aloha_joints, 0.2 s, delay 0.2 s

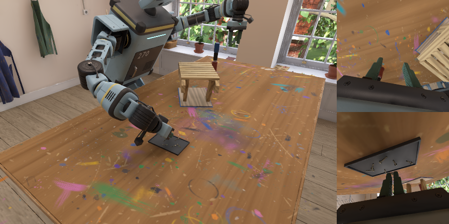R joints 96 59 -75 58 -52 80 -95, 563 -415 38, 5 70 -71, -100 9 2, 6. L joints 142 53 -93 94 104 -103 13, 520 320 282, 0 -1 -100, -49 -87 0, 52. Torso joints 359. Base. Camera 974 -1011 563, -50 71 -50, 81 58 2
[2.481, 0.925, -1.619, 1.638, 1.823, -1.805, 0.224, 0.47, 1.673, 1.028, -1.314, 1.015, -0.907, 1.397, -1.659, 0.06, 0.359, 0.000, 0.000, 0.000]

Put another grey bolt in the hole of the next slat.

[2.481, 0.924, -1.619, 1.637, 1.823, -1.805, 0.224, 0.47, 1.742, 1.189, -1.354, 1.460, -0.967, 1.353, -1.119, 0.00, 0.359, 0.000, 0.000, 0.000]
